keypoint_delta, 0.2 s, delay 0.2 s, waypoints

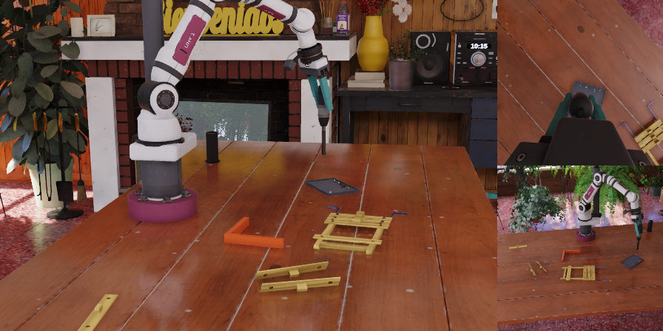R 208 286 1950, 27 95 16, 52 -1 -85, 33. Camera 514, 0 23 97, 100 1 0

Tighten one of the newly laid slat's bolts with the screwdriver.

R520509431528501459486501511
